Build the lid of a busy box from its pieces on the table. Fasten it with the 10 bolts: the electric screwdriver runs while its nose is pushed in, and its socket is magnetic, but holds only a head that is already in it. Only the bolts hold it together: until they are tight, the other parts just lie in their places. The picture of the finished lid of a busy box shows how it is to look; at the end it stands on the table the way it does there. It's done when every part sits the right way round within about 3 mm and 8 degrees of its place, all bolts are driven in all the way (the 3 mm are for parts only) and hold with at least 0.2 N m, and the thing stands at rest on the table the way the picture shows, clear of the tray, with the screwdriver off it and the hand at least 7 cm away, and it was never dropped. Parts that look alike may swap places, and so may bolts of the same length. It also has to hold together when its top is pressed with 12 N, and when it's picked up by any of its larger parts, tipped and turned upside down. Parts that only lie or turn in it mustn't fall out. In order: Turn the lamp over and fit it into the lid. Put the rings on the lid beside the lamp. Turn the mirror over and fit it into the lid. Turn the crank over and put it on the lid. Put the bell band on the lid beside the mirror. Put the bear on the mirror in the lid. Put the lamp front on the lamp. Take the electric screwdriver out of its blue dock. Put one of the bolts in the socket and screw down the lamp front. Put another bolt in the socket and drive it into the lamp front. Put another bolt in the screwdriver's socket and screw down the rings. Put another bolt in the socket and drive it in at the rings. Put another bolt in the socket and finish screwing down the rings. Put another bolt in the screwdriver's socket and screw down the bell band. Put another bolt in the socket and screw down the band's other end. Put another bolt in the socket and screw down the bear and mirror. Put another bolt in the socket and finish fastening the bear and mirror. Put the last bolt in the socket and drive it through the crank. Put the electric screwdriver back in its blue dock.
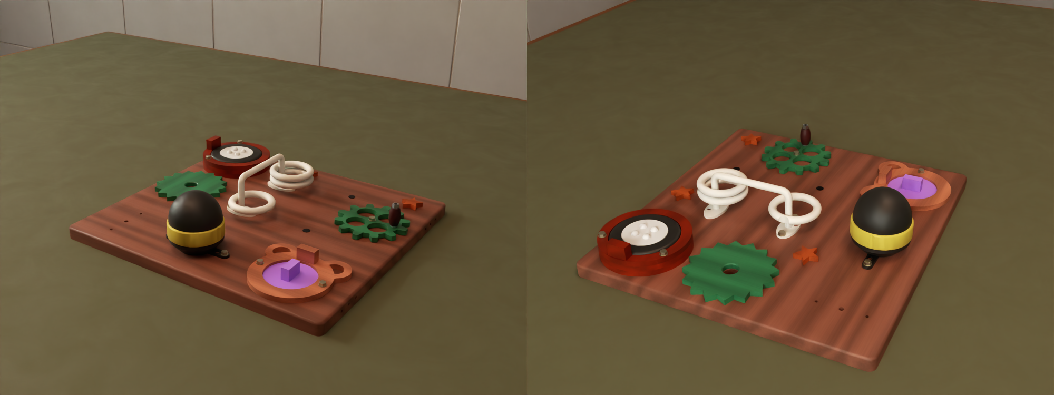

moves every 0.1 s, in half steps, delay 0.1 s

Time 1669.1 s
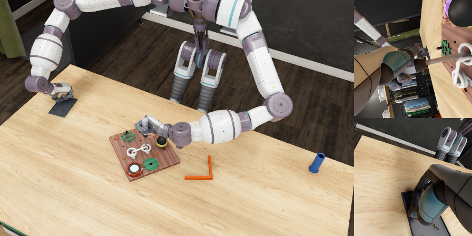C547 R362849605498599511579495561000t524549633i528566635m509555593e372738667 L465811516409533477528513405000t584382598i531458581m507456571e627774530

Rt500501499i500497499
R500500500m500500496 L500506500
R500494500m500500496
R500486498
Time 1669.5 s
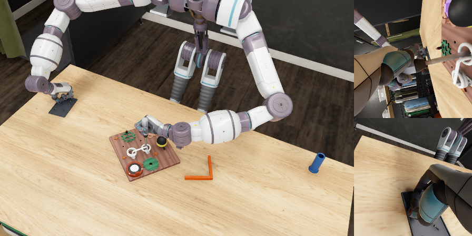C547 R362849605498599511579495561000t524548633i528565635m509554587e372738667 L465811516409534477528513405000t584382598i531458581m507456571e627774530

R502472498496500498500m500500497
R510448496488500490500
R518426495481502481500 L502506500
R522412493475502477500
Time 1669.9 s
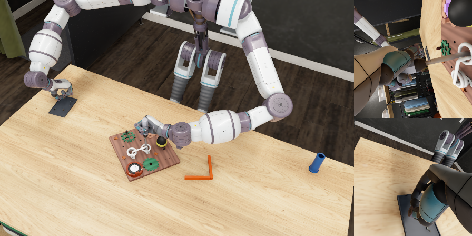C547 R365839604504600504579494561000t524548633i528565635m509554585e372734674 L465811516409534477528513405000t584382598i531458581m507456571e627774529

R528412491473502473500
R537418485471502471500
R547432482471504471500 L500508500
R557450478471504473500
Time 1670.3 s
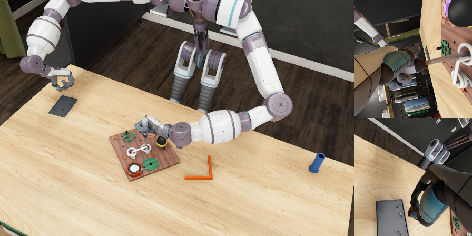C547 R373822600522596484579492561000t524548633i528565635m509554585e372728685 L465811516409534477528513405000t584382598i531458581m507456571e627774530

R567466476469504473500 L502506502
R579480471469502471500 L502506502
R587490469469502471500 L502508502
R591498465469502473500e502500514
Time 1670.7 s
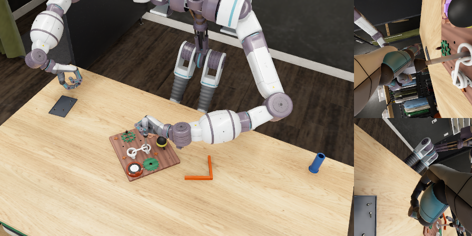C547 R389817594538585464579490561000t524548633i528565635m509554585e373727691 L465811516409534477528513405000t584382598i531458581m507456571e627774530

R589502467469504473500 Le502504502
R589504465467502473500 L502508500
R589502465467502473500
R593508463469502473500
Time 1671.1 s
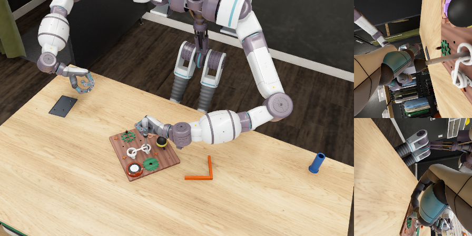C547 R405816587549570449578490562000t524548633i528565635m509554585e373727692 L465811516409534477528513405000t583382598i531458581m507456571e627773529

R593506461469504473500
R593506459469504473500
R589506461469504473500 L500508502
R585506463471502475500
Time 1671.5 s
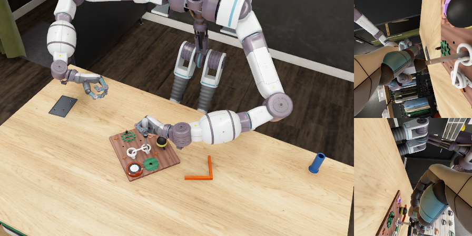C547 R427816577560545434577489563000t524548633i528565635m509554585e373734689 L465812516409534477528513405000t583382598i531458581m507456571e627774529

R577508467473502477500
R565506472477502481500 L502508500
R553504480482502485500e503526480
R537504485488502490500
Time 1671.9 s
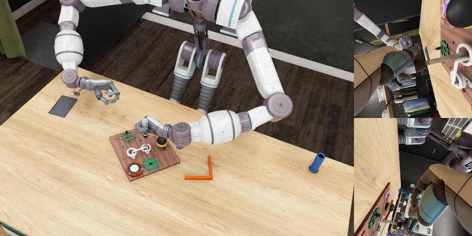C547 R439816572564527428576488564000t524548633i528565635m509554585e374740686 L465812516409534477528513405000t583382598i531458581m507456571e627774529

R522504491494502494500
L500508500
hold
hold
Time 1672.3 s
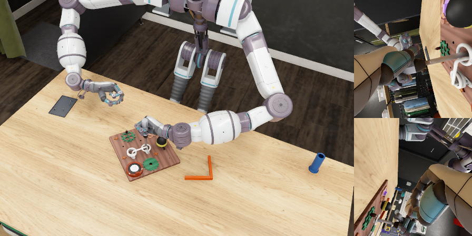C547 R444816570564522427577488563000t524548633i528565635m509554585e374743684 L465812516409534477528513405000t583382598i531458581m507456571e627774529

hold
hold
L502508500
hold
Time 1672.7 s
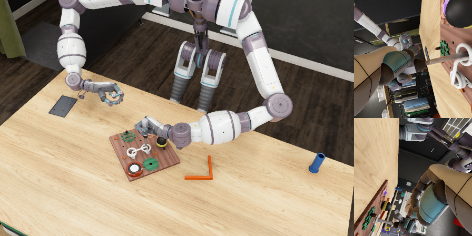C547 R443816570564522427577488563000t524548633i528565635m509554585e374743684 L465812516409534477528513405000t583382598i531458581m507456571e627774529

hold
hold
L500510502
hold
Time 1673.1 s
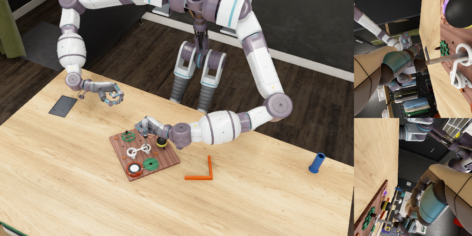C547 R443816570564522427577488563000t524548633i528565635m509554585e374743684 L465812516409534477528513405000t583382598i531458581m507456571e627774529

hold
hold
hold
hold
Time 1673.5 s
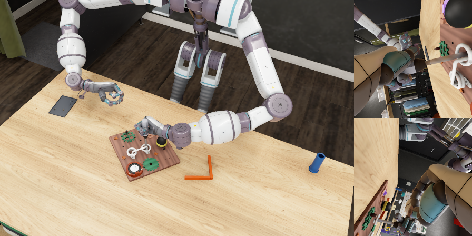C547 R444816570564522427577488563000t524548633i528565635m509554585e374743684 L465813516409534477528513405000t583382598i531458581m507456571e627774529

hold
hold
hold
hold
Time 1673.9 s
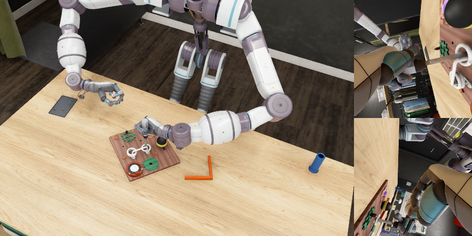C547 R444816570564522427577488563000t524548633i528565635m509554585e374743684 L465813516409534477528513405000t583382598i531458581m507456571e627774529

hold
hold
hold
hold
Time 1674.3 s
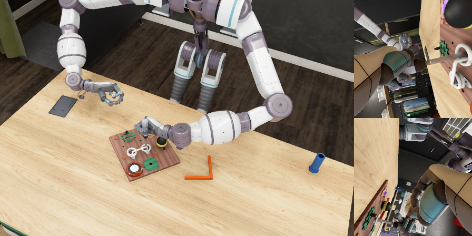C547 R444816570564522427577488563000t524548633i528565635m509554585e374743684 L465813516409534477529513405000t583382598i531458581m507456571e627774529

hold
hold
hold
hold
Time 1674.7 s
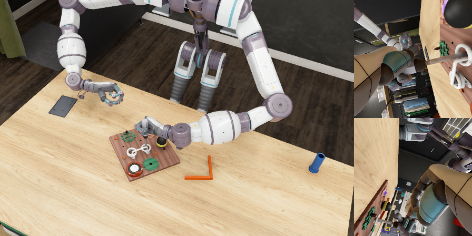C547 R443816570564522427577488563000t524548633i528565635m509554585e374743684 L465813516409534477528512405000t583382598i531458581m507456571e627774529

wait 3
L500508500
hold
L502508502
L502508502
L502510502
hold
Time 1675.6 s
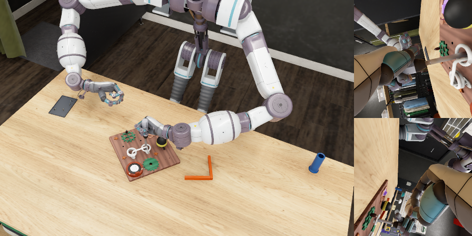C547 R443816570564522427577488563000t524548633i528565635m509554585e374743684 L465813516409534477528512405000t583382598i531458581m507456571e627774529

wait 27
L500504502
L500498502
L494496506496500496500
L481504515488500486500
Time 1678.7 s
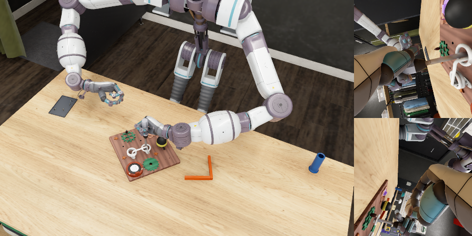C547 R444816570564522427577488563000t524548633i528565635m509554585e374743684 L465812516409534477528512405000t584382598i531458581m507456571e627773528

R500500500 L471508521483500477500
L467512523481500473500
L467516523481500471500
L467520523481500471500e428392435
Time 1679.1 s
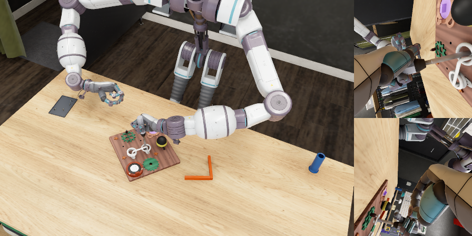C547 R444816570564522427577488563000t524548633i528565635m509554585e374743684 L460814519414543473529498404000t584382598i531458581m507456571e621762520

L473516517485500477500
hold
L496500502500500496500
L502494500
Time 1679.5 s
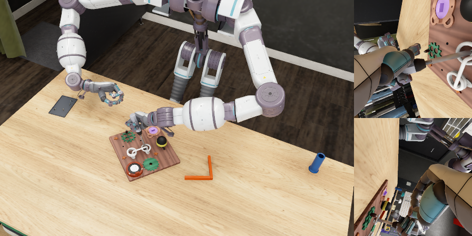C547 R443817570564522427577488563000t524548633i528565635m509554585e374743684 L456818523422553468528484405000t584382598i531458581m507456571e609745510

L500490500
L500492500
L498494502
hold
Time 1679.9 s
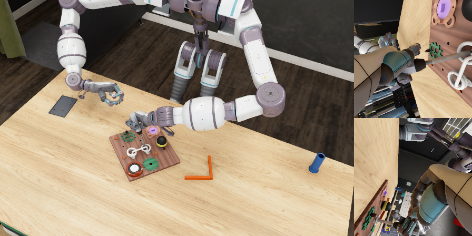C547 R444816570564522427577488563000t524548633i528565635m509554585e375743684 L456816522421553468528484405000t584382598i531458581m507456571e610745510

hold
hold
hold
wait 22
L500496500
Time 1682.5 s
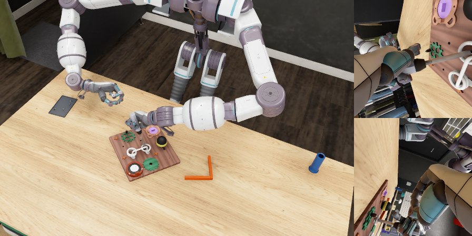C547 R444817570564522427577488563000t524548633i528565635m509554585e375743684 L455816523421553468528484405000t584382598i531458581m507456571e610745511

L500486502
L500472502
L498452504
L492436508
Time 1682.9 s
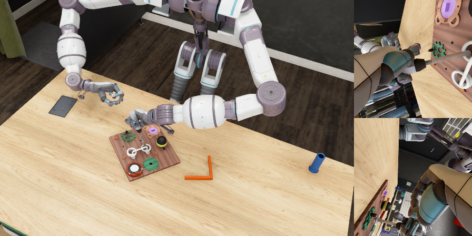C547 R444817570564522427577488563000t524548633i528565635m509554585e375743684 L455811523421553468528484405000t584382598i531458581m507456571e610741510

L482426513502502500500
L469428523506506504500
L455444536510510508500
L442456548514512512500
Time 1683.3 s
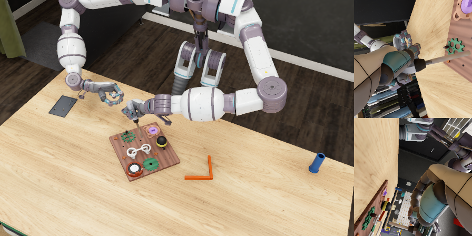C547 R444817570564522427577488563000t524548633i528565635m509554585e375743684 L449797528418551473525488404000t584382598i531458581m507456571e607737508

L438462552516514515500
L438460552513516516500
L438462554513516516500
L438466556515514517500
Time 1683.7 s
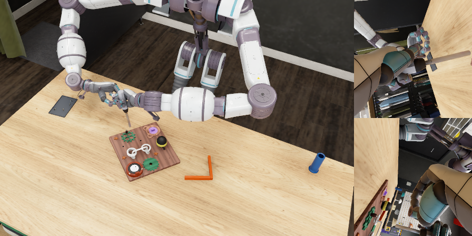C547 R443817570564522427577488563000t524548633i528565635m509554585e375743684 L438790538412545485516499401000t584382598i531458581m507456571e600746509

L440470550514514514500
L446472544512512514500
L457474537510510512500
L467484529508508508500
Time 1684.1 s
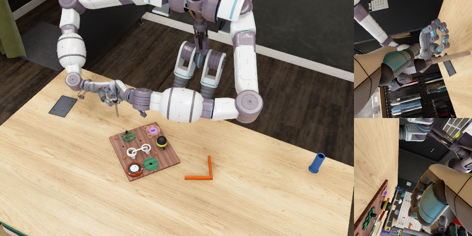C547 R443817570564522427577488563000t524548633i528565635m509554585e375743684 L425783549407536498506510401000t584382598i531458581m507456571e587760514

L479488519506506506500
L488490512
hold
hold
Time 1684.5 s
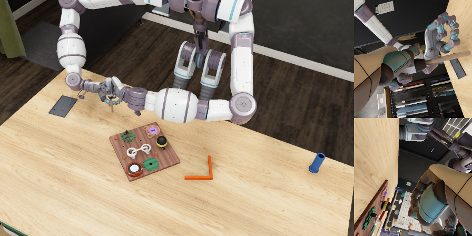C547 R443816570564522427577488563000t524548633i528565635m509554585e375743684 L422781552406533502503513401000t584382598i531458581m507456571e583763515

hold
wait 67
R500500500500498500500 L502496504
R500500500500494500500 L504492508
R500500500500486500500 L507484520
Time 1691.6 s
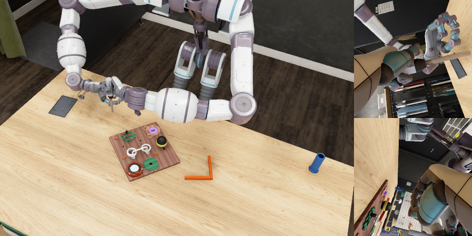C547 R443817570565522427576488564000t524548633i528565635m509554585e375743683 L422780553406533502503513401000t584382598i531458581m507456571e584763515

R498500500500478500500 L513478532
R496500498500472500500 L516480545
R498500496500470500500 L518492551
R500500498500474500500 L518502547
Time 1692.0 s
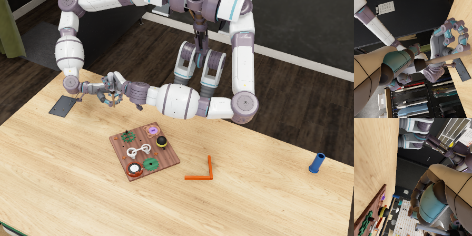C547 R443816571576522438565488575000t524548633i528565635m509554585e375746676 L424777559406533501503512401000t584382598i531458581m507456571e585759513

R500500498500482500500 L515506533
R500500498500490500500 L509502518
hold
hold
